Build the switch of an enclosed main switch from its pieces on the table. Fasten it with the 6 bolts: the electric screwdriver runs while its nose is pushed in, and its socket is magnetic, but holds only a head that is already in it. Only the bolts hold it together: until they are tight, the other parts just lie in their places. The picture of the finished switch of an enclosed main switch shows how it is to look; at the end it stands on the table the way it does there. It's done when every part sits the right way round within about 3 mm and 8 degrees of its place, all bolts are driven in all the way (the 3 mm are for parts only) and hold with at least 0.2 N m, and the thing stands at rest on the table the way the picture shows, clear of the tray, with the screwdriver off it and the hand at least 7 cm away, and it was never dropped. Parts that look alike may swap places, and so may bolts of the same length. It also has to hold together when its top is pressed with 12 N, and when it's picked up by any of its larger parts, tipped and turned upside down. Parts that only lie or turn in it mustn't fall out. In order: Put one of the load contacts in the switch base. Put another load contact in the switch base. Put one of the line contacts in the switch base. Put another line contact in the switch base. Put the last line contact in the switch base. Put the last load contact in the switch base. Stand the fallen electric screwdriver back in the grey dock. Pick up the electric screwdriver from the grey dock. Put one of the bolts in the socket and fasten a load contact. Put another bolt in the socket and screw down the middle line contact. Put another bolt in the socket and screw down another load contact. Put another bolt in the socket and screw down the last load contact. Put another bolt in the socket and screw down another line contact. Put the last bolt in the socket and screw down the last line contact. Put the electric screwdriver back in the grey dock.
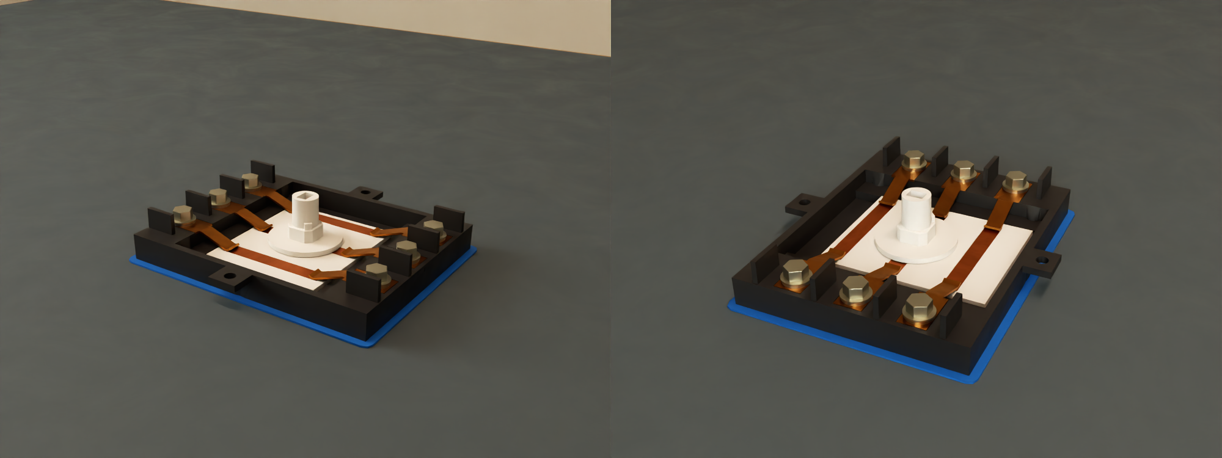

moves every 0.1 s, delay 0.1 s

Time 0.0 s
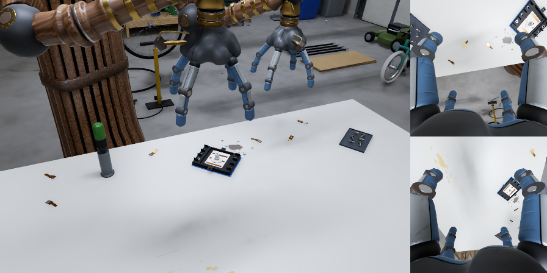C534 R504588423500600500557500582196t500390679i609500679m500609679r391500679e404548425 L571614522500600500443500418195t500610679i610500679m500390679r390500679e488577577

R499499501 L499499501
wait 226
B501504496
B503513485
L501500502 B506524471
B510534459
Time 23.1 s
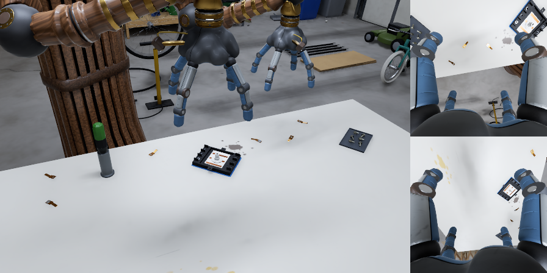C534 R501588422500600500560500580196t500390679i609500679m500609679r391500679e402547428 L572614518500600501440501420195t500610679i610500679m500390679r390500679e493577576

B513544449
B515551441
R501499502 B517556434
B518559429
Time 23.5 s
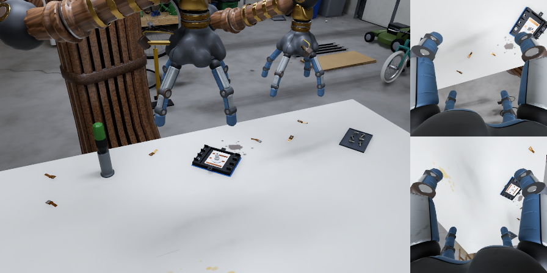C534 R494588420500600500573500569196t500390679i609500679m500609679r391500679e395547443 L579614503500600500427500431195t500610679i610500679m500390679r390500679e511577572

B519560427
B518559428
B517556432
B516551439
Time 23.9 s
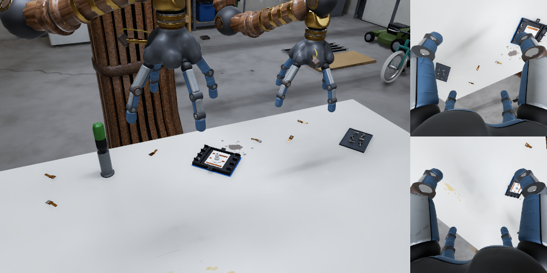C534 R481588418500600500586500551196t500390679i609500679m500609679r391500679e389547463 L583614480500600500414500449195t500610679i610500679m500390679r390500679e532577563

B513544447
B510536457
B507526469
B504515482
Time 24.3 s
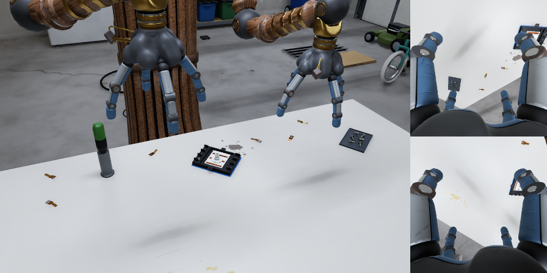C534 R473588418500600500593500537196t500390679i609500679m500609679r391500679e389548475 L583614465500600500407500463195t500610679i610500679m500390679r390500679e543577555

hold
L497498501
hold
hold
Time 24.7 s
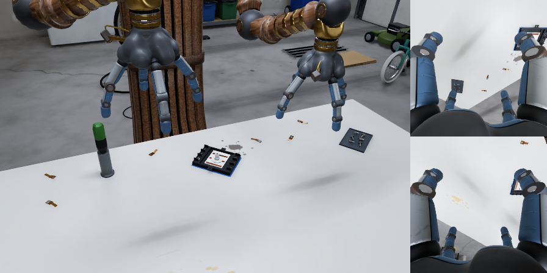C534 R471588419500600500594500535196t500390679i609500679m500609679r391500679e388548476 L582614463500600500406500465195t500610679i610500679m500390679r390500679e544577554

hold
hold
hold
hold
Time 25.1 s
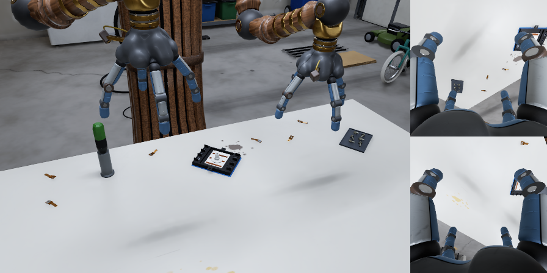C534 R471588418500600500594500535196t500390679i609500679m500609679r391500679e389547476 L582614463500600500406500465195t500610679i610500679m500390679r390500679e544577554

hold
hold
hold
hold
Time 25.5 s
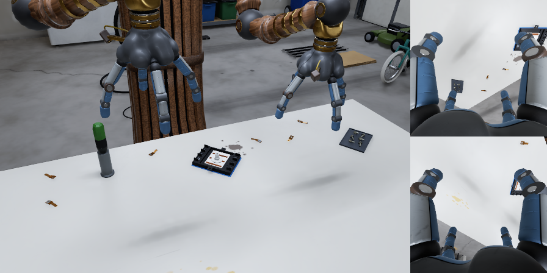C534 R471588419500600500594500535196t500390679i609500679m500609679r391500679e389547476 L582614463500600500406500465195t500610679i610500679m500390679r390500679e544577554

hold
hold
R500500502 L500501501
R500506502e502506498 L500506501e501506497
R500514501e502513498 L500513502e501514497
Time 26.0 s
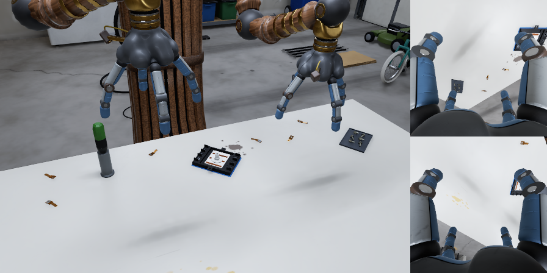C534 R471589419500600500594500535196t500390679i609500679m500609679r391500679e389549476 L582615463500600500406500465195t500610679i610500679m500390679r390500679e544579554

R501517501e503516498 L500517502e501517497
R501512501 L501513501e501512497
hold
L500500501
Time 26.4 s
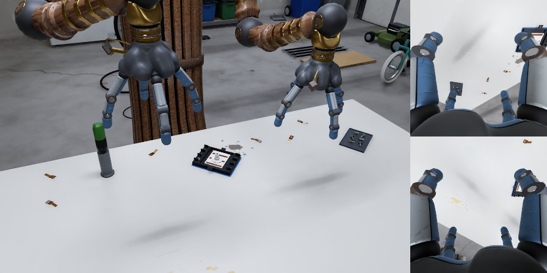C534 R471595418500600500594500535196t500390679i609500679m500609679r391500679e389554476 L582621463500600500406500465195t500610679i610500679m500390679r390500679e544584554

R500499502
hold
hold
hold
hold
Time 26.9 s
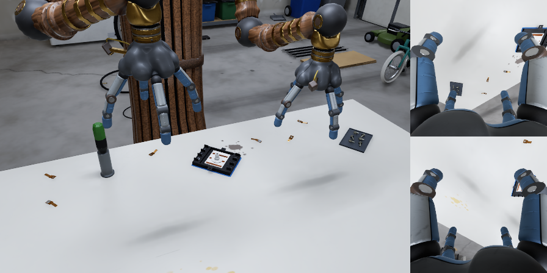C534 R471595419500600500594500535196t500390679i609500679m500609679r391500679e389554476 L582621463500600500406500465195t500610679i610500679m500390679r390500679e544584554

hold
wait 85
Li507500497r493500497
Li519500491r481500491
Li526500487r474500487
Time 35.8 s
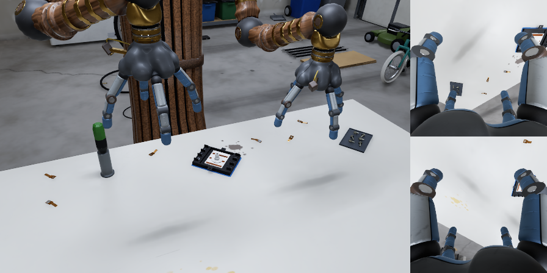C534 R471595419500600500594500535196t500390679i609500679m500609679r391500679e389554476 L582621463500600500406500465195t500610679i613500678m500390679r387500678e544584554

Li523500487r477500487
Li516500489r484500489
Li512500490r488500490
hold
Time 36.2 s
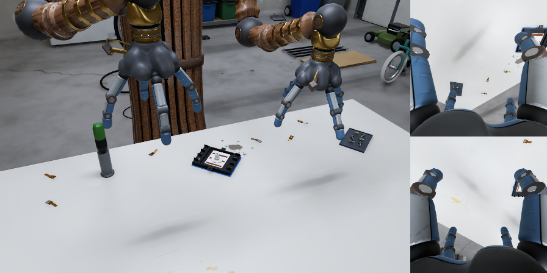C534 R471595419500600500594500535196t500390679i609500679m500609679r391500679e389554476 L582621463500600500406500465195t500610679i639500663m500390679r361500663e544584554

hold
hold
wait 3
Ri504500499r496500499
Ri514500494r486500494
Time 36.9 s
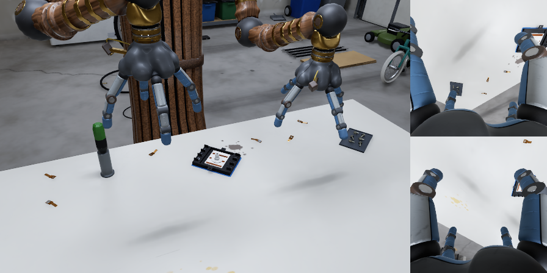C534 R471595419500600500594500535196t500390679i610500679m500609679r390500679e389554476 L582621463500600500406500465195t500610679i646500658m500390679r354500658e544584554

Ri521500489r479500489
Ri524500486r476500486
Ri519500488r481500488
Ri513500491r487500491
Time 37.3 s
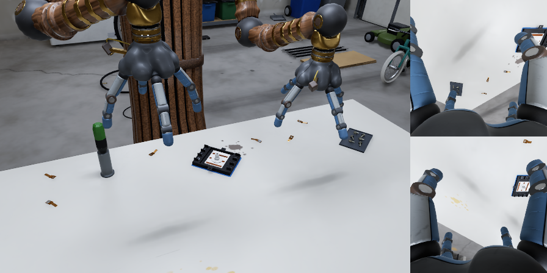C534 R471595419500600500594500535196t500390679i635500666m500609679r365500666e389554476 L582621463500600500406500465195t500610679i646500658m500390679r354500658e544584554

Ri509500494r491500494
Ri507500495r493500495
Ri505500496r495500496
hold
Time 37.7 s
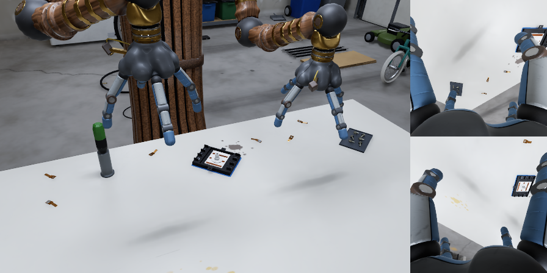C534 R471595419500600500594500535196t500390679i645500658m500609679r355500658e389554476 L582621463500600500406500465195t500610679i646500658m500390679r354500658e544584554

hold
Ri503500497r497500497
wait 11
R502498500499500499500
R505498498499500498500e507503500
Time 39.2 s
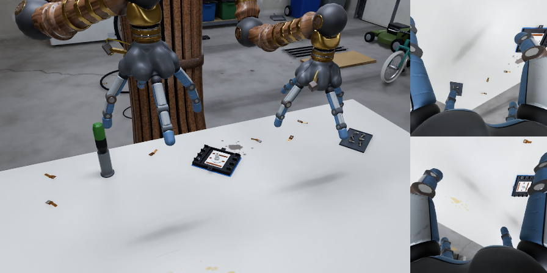C534 R471595418500600500594500535196t500390679i644500660m500609679r356500660e389554476 L582621463500600500406500465195t500610679i646500658m500390679r354500658e544584554

R509497497499499497500e512506501
R512497495498499497500e514508502
R514497493497499496500e516509503
R515498492497499495500e517511506
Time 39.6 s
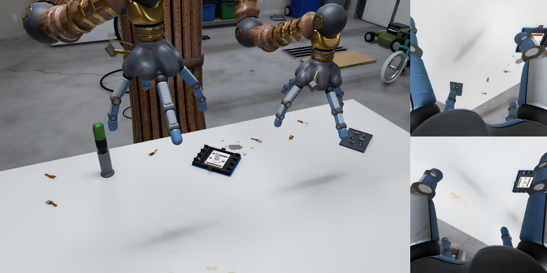C534 R476594415506600498593496537196t500390679i644500660m500609679r356500660e394558477 L582621463500600500406500465195t500610679i646500658m500390679r354500658e544584554

R515499492497500494500e519513508
R514500492496500494500e520515510
R513502492496500495500e522516512
R511506492497500495500e523516514
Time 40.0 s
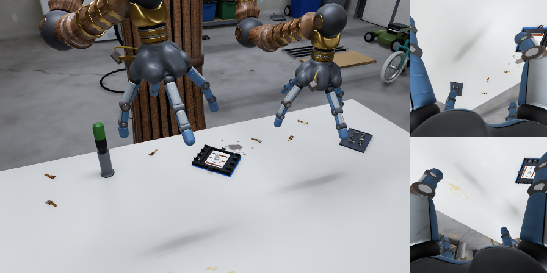C534 R483594411514599494592489538196t500390679i644500660m500609679r356500660e403565482 L582621463500600500406500465195t500610679i646500658m500390679r354500658e544584554

R508510492497501495500e523517517
R504514493497501496500e522518519
R499519496497501497500e521519521
R493524498e519519523
